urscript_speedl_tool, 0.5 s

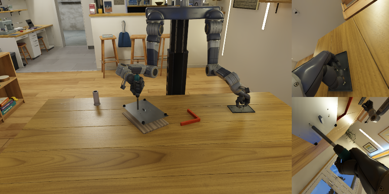R -61 461 988, -6 11 -99, 97 22 -3, 0, tips 35 63 103, 20 37 69, 5 36 69, -9 31 65, -21 29 64. L 613 650 1137, -3 100 -2, -94 -3 -34, 2, tips 17 -35 107, 18 -59 108, 7 -43 74, -10 -40 66, -22 -39 60. Base. Camera 677, -1 44 90, 100 2 0

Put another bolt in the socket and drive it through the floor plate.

speedl(in_tool([0.012, 0.003, 0.003, 0.00, 0.00, 0.00]), a=5) # right
rq_move(255) # right
set_thumb([0.000, 0.000, 0.000]) # right
set_index([0.000, 0.000, 0.000]) # right
set_middle([0.000, 0.000, 0.000]) # right
set_ring([0.000, 0.000, 0.000]) # right
set_little([0.000, 0.000, 0.000]) # right
speedl(in_tool([0.000, 0.000, 0.000, 0.00, 0.00, 0.00]), a=5) # left
rq_move(252) # left
set_thumb([0.000, 0.000, 0.000]) # left
set_index([0.000, 0.000, 0.000]) # left
set_middle([0.000, 0.000, 0.000]) # left
set_ring([0.000, 0.000, 0.000]) # left
set_little([0.000, 0.000, 0.000]) # left
set_base([0.000, 0.000, 0.000])
